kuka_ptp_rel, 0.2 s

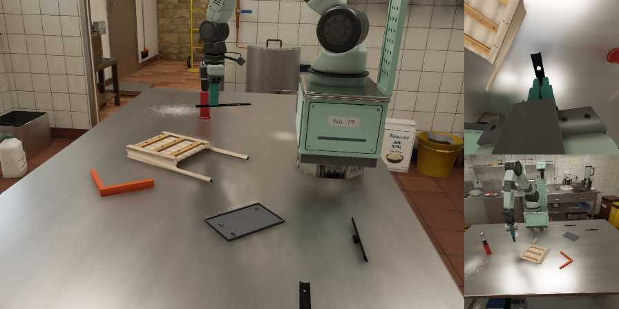R joints 21 39 -3 122 5 20 -48, 370 -190 127, 0 0 -100, 34 -94 0, 7. Camera 167 1158 469, 9 -93 -36, -99 -11 3

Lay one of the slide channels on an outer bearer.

PTP_REL {A1 -5.75, A2 1.07, A3 1.32, A4 -1.14, A5 -2.74, A6 0.05, A7 -0.40}
GRIP(0.0)
